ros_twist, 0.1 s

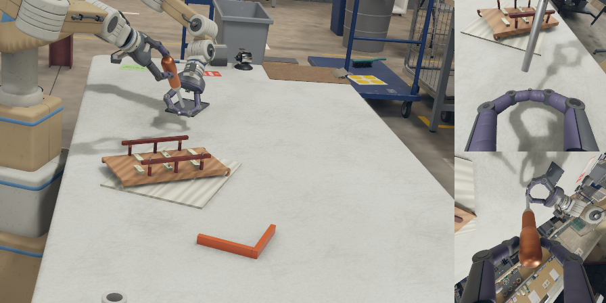R 424 26 226, 43 73 -53, -35 68 65, 29, tips 0 -24 145, 0 22 146. L 418 163 51, 0 -76 -65, -96 -17 21, 0, tips 0 6 129, 0 -6 130. Base. Camera 1027 -1787 739, -21 91 -36, 96 26 9

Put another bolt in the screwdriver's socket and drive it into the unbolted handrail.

right_twist: {linear: {x: 0.001, y: -0.049, z: 0.051}, angular: {x: -0.06, y: 0.00, z: 0.00}}
right_gripper: {position: 0.014}
right_thumb: {thumb_x: 0.000, thumb_y: 0.000, thumb_z: 0.000}
right_index: {index_x: 0.000, index_y: 0.000, index_z: 0.000}
left_twist: {linear: {x: 0.000, y: 0.000, z: 0.000}, angular: {x: 0.00, y: 0.00, z: 0.00}}
left_gripper: {position: 0.000}
left_thumb: {thumb_x: 0.000, thumb_y: 0.000, thumb_z: 0.000}
left_index: {index_x: 0.000, index_y: 0.000, index_z: 0.000}
cmd_vel: {linear: {x: 0.000, y: 0.000}, angular: {z: 0.00}}
